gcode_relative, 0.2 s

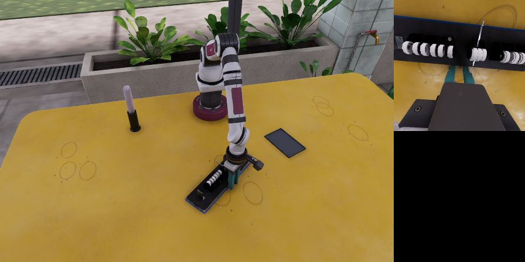R 450 -13 12, 0 0 -100, -65 76 0, 19. Camera 1053 -237 860, -73 11 -68, 18 98 -2

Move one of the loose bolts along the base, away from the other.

G91 G1 X0.2 Y-0.1 Z0.4 A0.0 B0.4 C0.0 S14.8
